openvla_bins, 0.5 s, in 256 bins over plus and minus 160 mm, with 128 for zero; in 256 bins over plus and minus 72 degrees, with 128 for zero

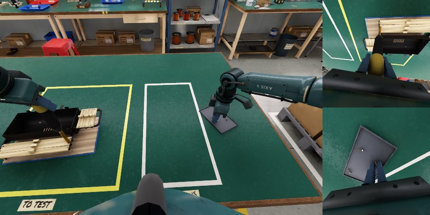R 232 49 674, -4 70 72, -33 67 -67, 8. L -328 -5 439, 6 33 94, -99 -9 9, 35. Base. Camera 530, 0 -71 -71

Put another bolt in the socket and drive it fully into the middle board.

128 129 129 128 128 128 19 128 127 126 128 128 128 0 128 128 128
